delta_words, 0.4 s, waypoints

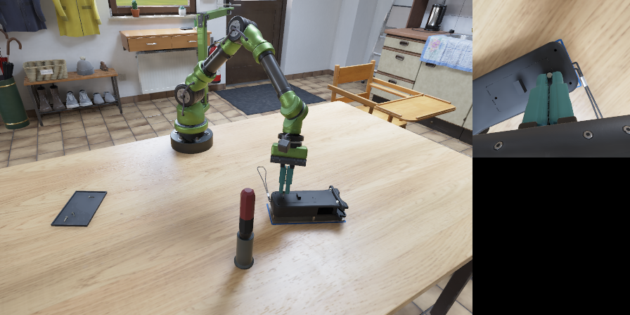R 150 501 670, -6 94 -34, -98 0 19, 6. Camera 584, 2 52 86, 100 -3 0

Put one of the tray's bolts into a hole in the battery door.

R right 1 down 4 near 3 tipaway 0 close 6
